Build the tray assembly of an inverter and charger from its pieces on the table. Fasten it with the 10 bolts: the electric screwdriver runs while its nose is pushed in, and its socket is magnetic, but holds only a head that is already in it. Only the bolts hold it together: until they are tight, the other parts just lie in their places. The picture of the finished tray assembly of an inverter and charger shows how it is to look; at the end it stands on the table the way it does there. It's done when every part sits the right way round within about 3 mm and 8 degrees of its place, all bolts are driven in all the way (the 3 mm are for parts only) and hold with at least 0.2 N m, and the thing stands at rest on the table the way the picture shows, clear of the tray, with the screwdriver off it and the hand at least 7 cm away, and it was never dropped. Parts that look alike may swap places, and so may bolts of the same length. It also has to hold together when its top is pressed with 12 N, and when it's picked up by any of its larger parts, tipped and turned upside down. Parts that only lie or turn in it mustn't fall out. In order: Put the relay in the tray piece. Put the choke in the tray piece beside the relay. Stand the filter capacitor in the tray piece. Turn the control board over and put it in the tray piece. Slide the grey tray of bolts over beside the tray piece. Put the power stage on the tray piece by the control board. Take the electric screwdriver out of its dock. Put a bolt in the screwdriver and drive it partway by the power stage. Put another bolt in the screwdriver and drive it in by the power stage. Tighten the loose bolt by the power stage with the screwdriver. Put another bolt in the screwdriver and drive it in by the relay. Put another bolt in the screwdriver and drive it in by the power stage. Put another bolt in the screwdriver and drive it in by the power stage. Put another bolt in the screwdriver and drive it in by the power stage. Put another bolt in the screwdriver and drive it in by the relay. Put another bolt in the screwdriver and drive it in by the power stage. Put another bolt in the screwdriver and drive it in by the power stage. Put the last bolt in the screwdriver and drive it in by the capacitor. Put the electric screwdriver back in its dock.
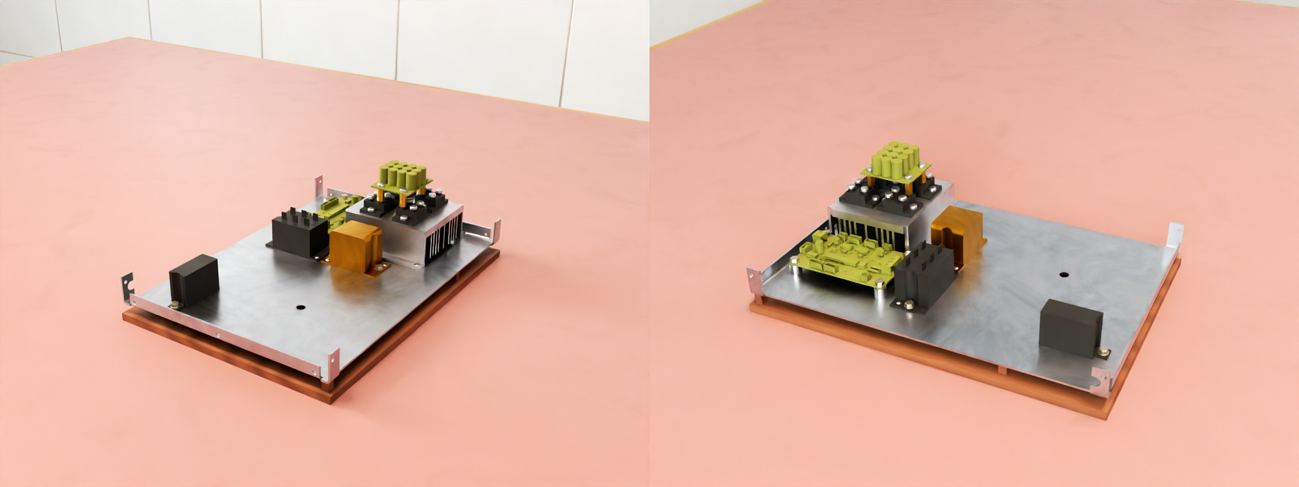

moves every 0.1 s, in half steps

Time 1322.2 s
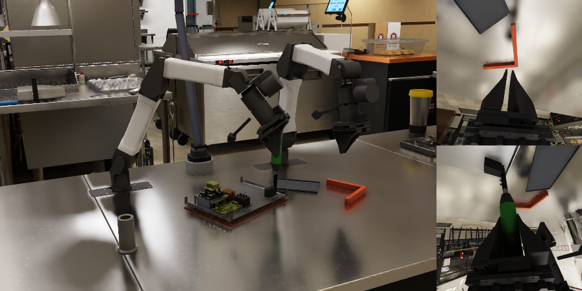C515 R546596597569570485521501598031 L595607611506598482585504552009

hold
R513436499
R511454499498498483500
R507470498499500489500
R507474498498500491500
hold
hold
R507472498
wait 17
R507468498499500489500
R504456499498500485500
R502454501
R491476504500498494500
R482510505500498506500
R469550506503498519500
R459586507506498533500
R448612509507498543500
R439630510507498550500
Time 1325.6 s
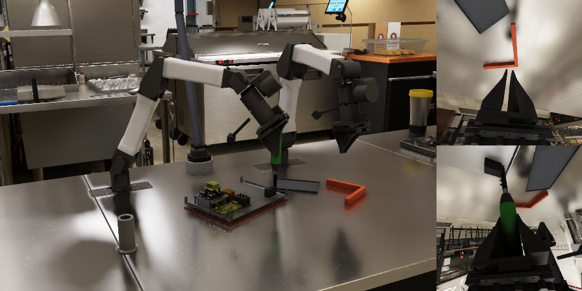C515 R546597598569571486521500598031 L595607610506598482585504552009

R437630510
R437624510
R438620508506500547500
hold
hold
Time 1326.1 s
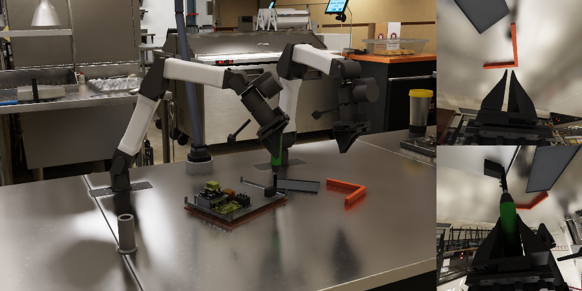C515 R546598598569571486520499598031 L595607610506598482585504552009

hold
hold
hold
hold
R438618508
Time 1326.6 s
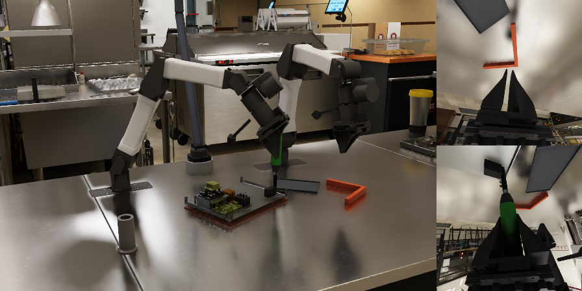C515 R546598598569571486520499598031 L595607610506598482585504552009

hold
hold
hold
hold
R440616507
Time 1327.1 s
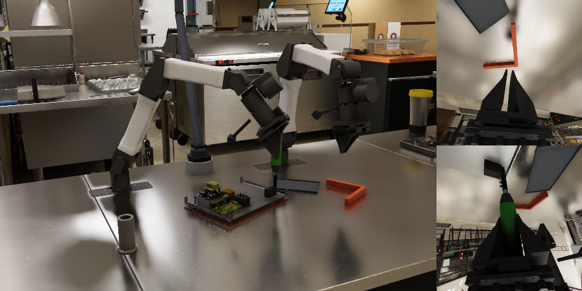C515 R546599598568572486520499598031 L596607610506598482585504552009

hold
hold
hold
hold
hold
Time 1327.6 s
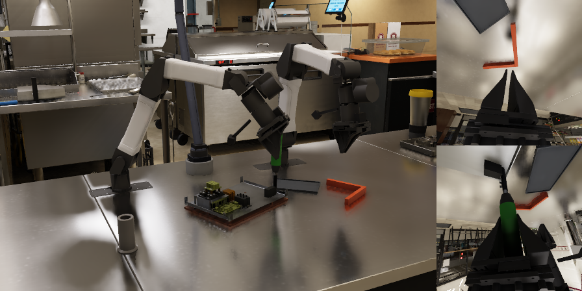C515 R546599598568572486520499598031 L596607610506598482585504552009

hold
hold
hold
R442612509
hold
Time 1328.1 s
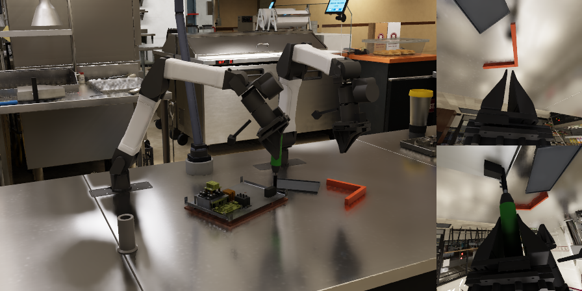C515 R546599598568572486520499598031 L596607610506598482585504552009

R442612507
hold
hold
hold
hold
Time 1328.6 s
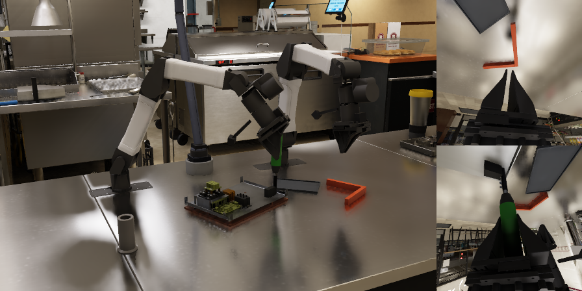C515 R546599598568572486520499598031 L596607610507598482585504552009

hold
hold
hold
hold
hold
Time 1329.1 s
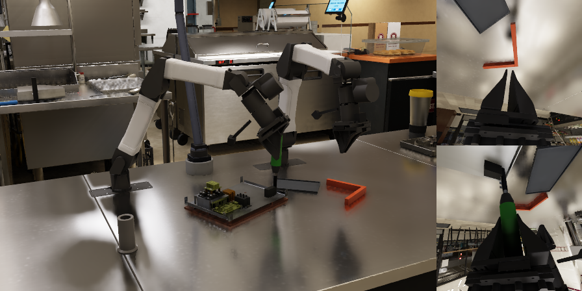C515 R546599598568572487520500598031 L596607610507598482585504552009

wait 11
R455574504504502530500
R474520503501500511500
R494468500500500494500
R509422496498500477500
R518398496496500468500
R521378498496500462500
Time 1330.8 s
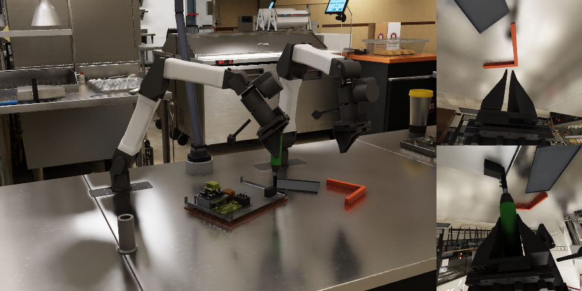C515 R546597597569571485520501598031 L596607610507598482585504552009

R516376500
R510388503497498464500
R505392504499498466500
R505396504
hold
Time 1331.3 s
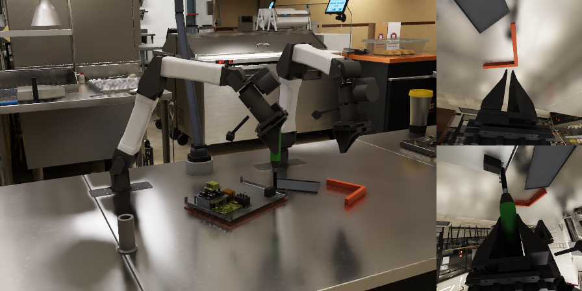C515 R545592597572568485520501598031 L596606610507598482585504552009

hold
R512442503
hold
hold
hold
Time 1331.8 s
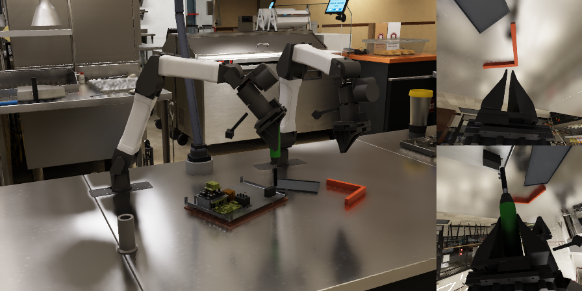C515 R545591597573567485520501598031 L596606610507598482585504552009

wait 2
R512456501502500486500
R511474499505500495500
R507476489506504500500
R504470476506508500500
R493446448506514493500
R475418418504520486500
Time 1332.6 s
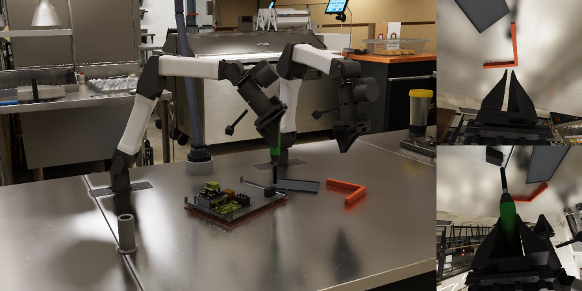C515 R544588594571568484523499597031 L596606610507598482585504552009

R453418392501526488500
R437432373498528491500
R426438370496530491500
R419436372496530491500
R413428379495530488500
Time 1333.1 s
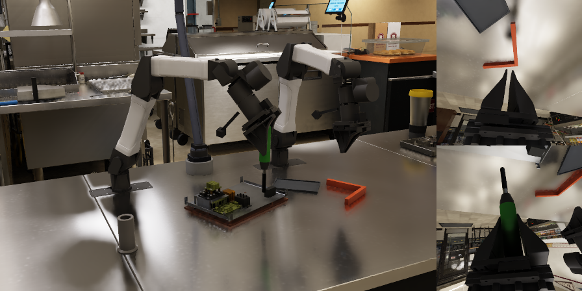C515 R533587570565570471542499591031 L596606610507598482585504552009

R409424386495530488500
R403426393495530488500
R397428397494530490500
R394430403492530490500
R391432406492530490500
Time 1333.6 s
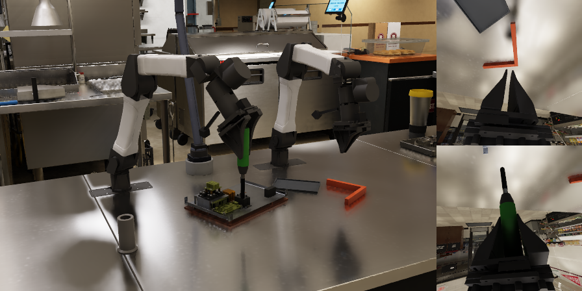C515 R515583547557570457561500580031 L596606610507598482585504552009

R385432411492532490500
R379436417492532490500
R375440425492532492500
R373442432492534492500
R369446440493534494500
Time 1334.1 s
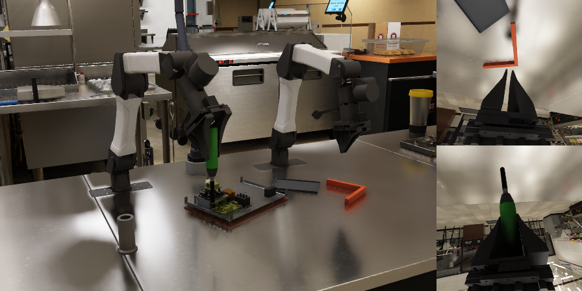C515 R493579530546569445577500564031 L596606610507598482585504552009

R366448445493534494500
R360450452493536494500
R355448461493536494500
R353448468493536494500
R353446477491536495500
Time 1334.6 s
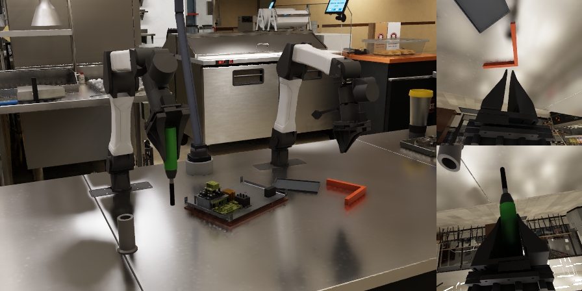C515 R467576518532570436590500545031 L596606610507598482585504552009

R360448481489536495500
R367452485487534494500
R389456480483528493500
R414456473479522492500
R445462473477514494500
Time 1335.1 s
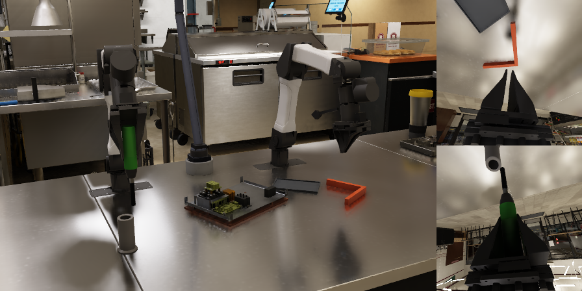C515 R444574514519570431597500526031 L596606610507598482585504552009

R470466473477508494500
R487466478
R495462482
R498454483477500494500
R500448485
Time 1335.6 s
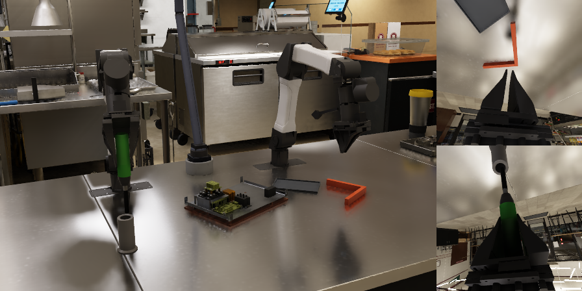C515 R442578513517570431597500524031 L596606610507598482585504552009

R500444485
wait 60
R501446488
hold
hold
hold
hold
hold
hold
hold
hold
hold
hold
hold
hold
hold
hold
hold
hold
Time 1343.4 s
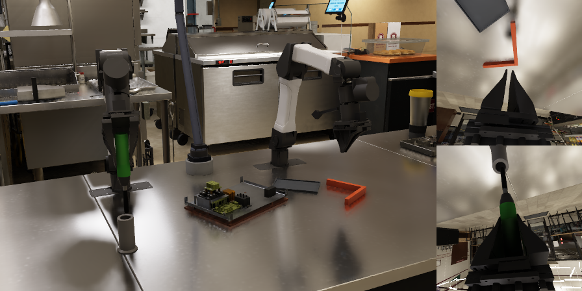C515 R441578512517570430597500523031 L596606610507598482585504552009

hold
hold
hold
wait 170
R502450484477498494500
R501452482
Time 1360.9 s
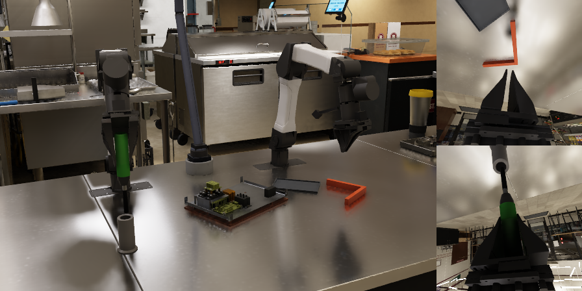C515 R441578512517569430597500523031 L596606610508598481585504552009

R499456481
R499460481
R498462483
R498462485
R503458482
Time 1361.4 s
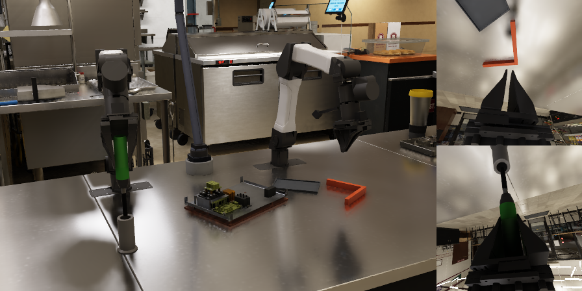C515 R441580512516569430597500523031 L596606610508598481585504552009

R503458482
R505458483
R505462483
R506466485
R506464487
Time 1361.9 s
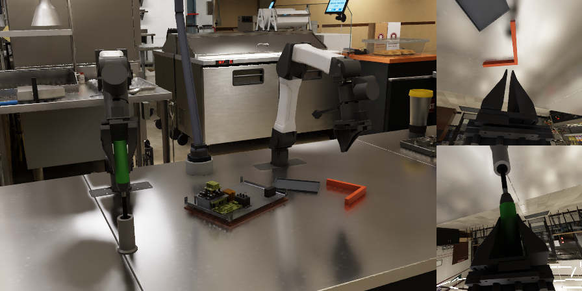C515 R441582511516569430597500523031 L596606610508598481585504552009

R506460487
R506456487
hold
hold
R506444487
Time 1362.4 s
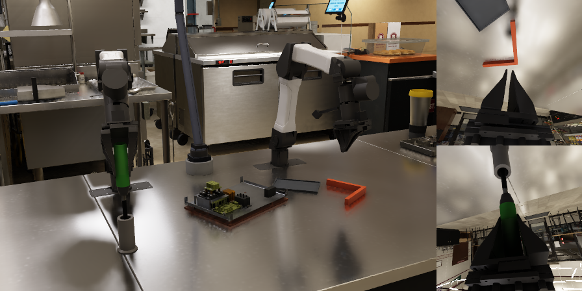C515 R441584511516570430597500523031 L596606610508598481585504552009

hold
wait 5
R506444485476498496500
R507442481472498495500
R509446475471500494500
R507458473469502494500
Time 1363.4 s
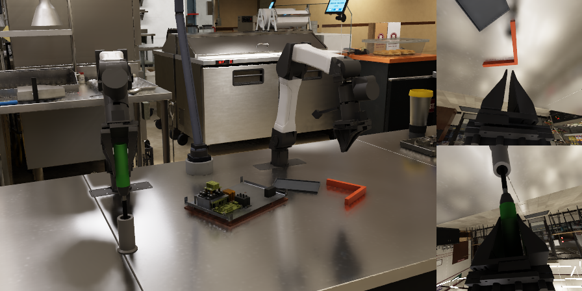C515 R441583510517568429597500523031 L596606610508598481585504552009

R505474474
R504492478474504495500
R504498478
R503500480476504496500
R505498483476504496500
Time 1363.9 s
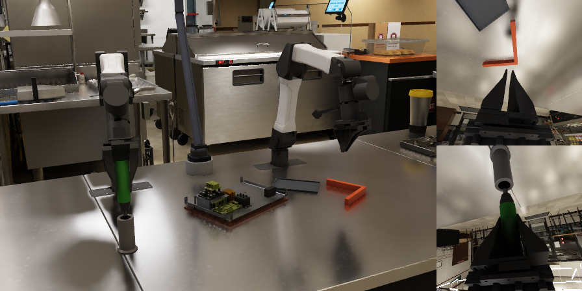C515 R441594511516570430597500523031 L596606610508598481585504552009

R505490481476504496500
R506486479478504496500
R504484476480504497500
R505484474
R503486474483502495500
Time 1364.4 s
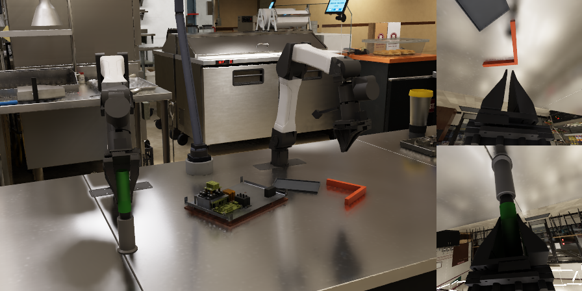C515 R441600511516570430597501523031 L596606610508598481585504552009

R502488476485502496500
R503482474
R503482474485502496500
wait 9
R504482476
R502488484490502497500
R501496496498500499500
R500498500500500500500
R500498500500500500526
hold
hold
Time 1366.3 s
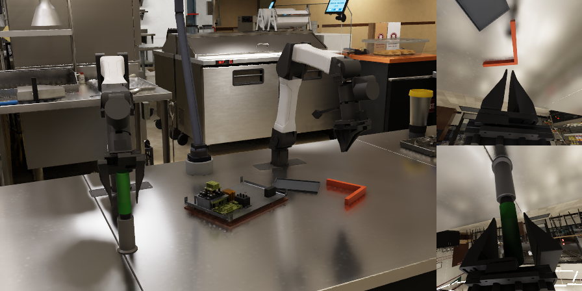C515 R441601511516570431597501523057 L596606610508598481585504552009

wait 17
R497486503
R495470511
R492460521
R489452532502500501500
R488440542500498500500
R489428549498498499500
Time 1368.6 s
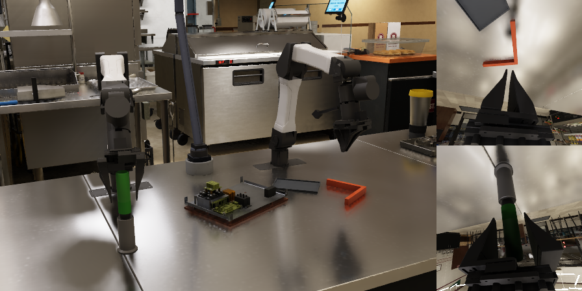C515 R440599515515572433597500522057 L596606610508598481585504552009

R488418553498498499500
R487412555
R485410554498496499500
R483412555
R476438574503496503500
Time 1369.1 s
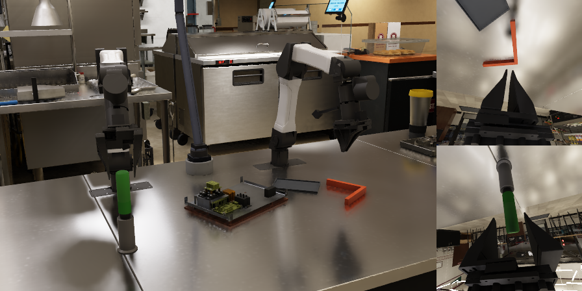C515 R438587521516571431597501523057 L596606610508598481585504552009

R467470597509496505500
R460506626515496506500
R453542649520494510500
R447578666530492512500
R444594667538490514500
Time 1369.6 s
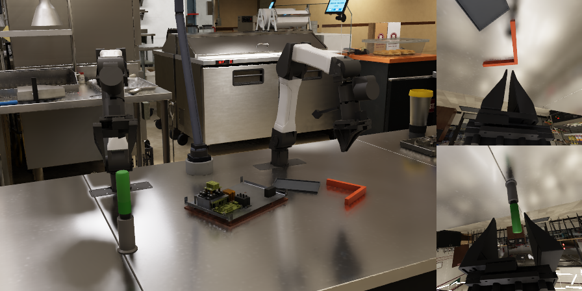C515 R431588542513575435597503523057 L596606610508598481585504552009

R439596655543490516500
R435590640550490516500
R437572603552492514500
R442550561553494510500
R452528510548494507500
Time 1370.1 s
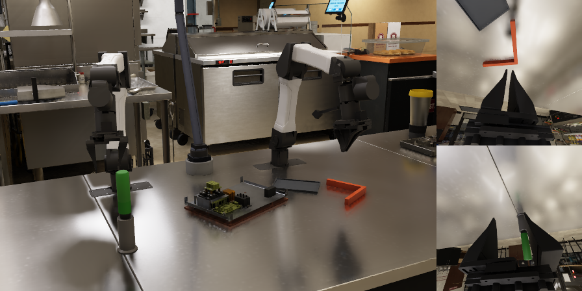C515 R418601560505590457597506524057 L596606610508598481585504552009

R461512462543494503500
R471494424529494500500
R477488411519494499500
R483494425515494498500
R488500447
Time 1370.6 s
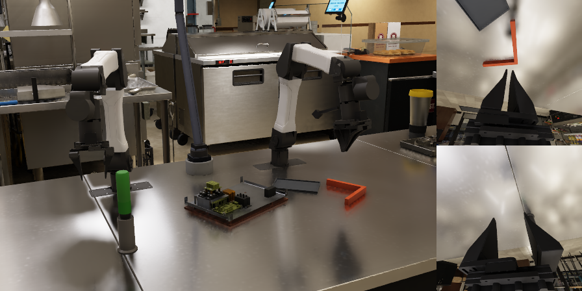C515 R412601544503595470597505525057 L596606610508598481585504552009

R493502471
R497500489509496496500
hold
hold
hold
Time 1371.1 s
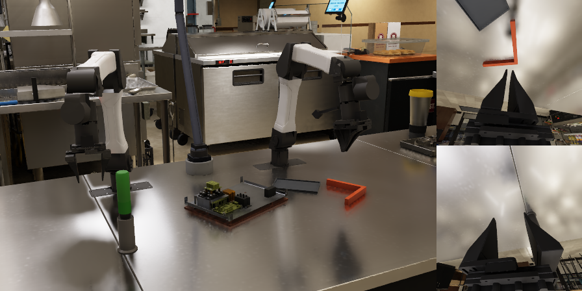C515 R411601542504596472596504526057 L596606610508598481585504552009

hold
hold
hold
hold
hold
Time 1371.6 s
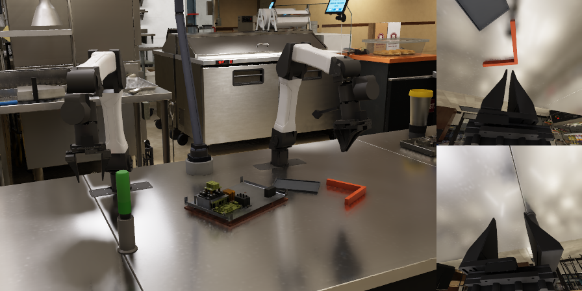C515 R412601542504596472596504526057 L596605610508598481585504552009

hold
hold
hold
hold
hold
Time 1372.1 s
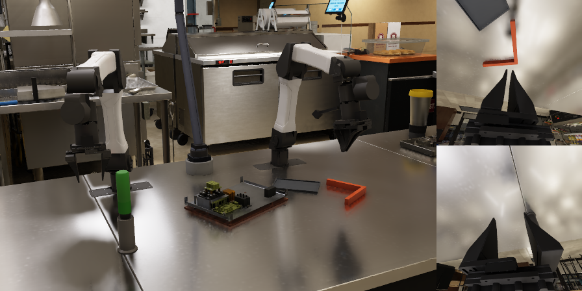C515 R412601542504596472596504526057 L596605610508598481585504552009

done
